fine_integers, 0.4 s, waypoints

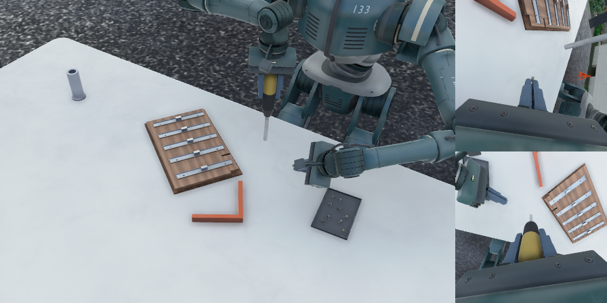R 414 -47 1017, -1 0 -100, 50 -87 0, 33. L 433 71 830, -30 -67 -68, -76 -27 59, 2. Base. Camera 1266 364 1692, -62 -39 -68, -54 84 1
41389,-4714,101651,30352,8079,-124,3258,43347,7106,82954,20163,-11581,1001,186,0,0,0

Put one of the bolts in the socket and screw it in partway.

41378,-4708,101754,30400,8194,-27,28,43316,1499,83097,13603,-15202,5396,0,-36,-32,4
